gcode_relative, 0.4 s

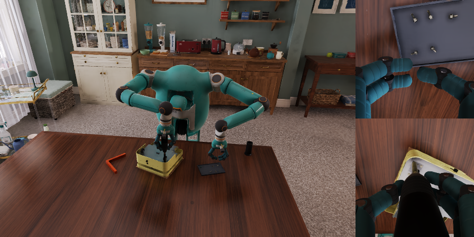R 497 -54 199, -1 -4 -100, 9 -100 3, 22, tips 0 -20 146, 12 20 146, -12 19 147. L 372 251 46, 0 0 -100, 12 -99 0, 5, tips 0 11 129, 12 -11 130, -12 -11 130. Base. Camera 1551 108 922, -89 -8 -46, -9 100 1

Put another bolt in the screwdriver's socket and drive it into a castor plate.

T1 G91 G1 X0.1 Y0.0 Z-2.0 A0.0 B0.0 C0.0 S7.7
T2 G91 G1 X0.0 Y0.0 Z0.0 A0.0 B0.0 C0.0 S4.8
